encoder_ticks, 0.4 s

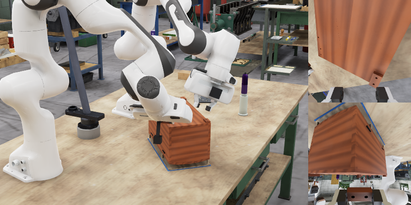R joints -15 0 26 143 61 60 43, 463 -161 207, -18 74 -65, -97 -24 -1, 31. L joints 42 19 -10 110 33 57 -22, 544 -19 229, -23 -34 -91, 51 76 -41, 43. Camera 1131 -1455 757, -46 83 -32, 88 48 -1
1882,2052,2339,3677,2742,2729,2538,31,2526,2263,1929,3300,2429,2694,1799,43

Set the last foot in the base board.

1891,1995,2326,3725,3064,2917,2481,0,2417,2141,1981,3480,2890,2761,1624,43
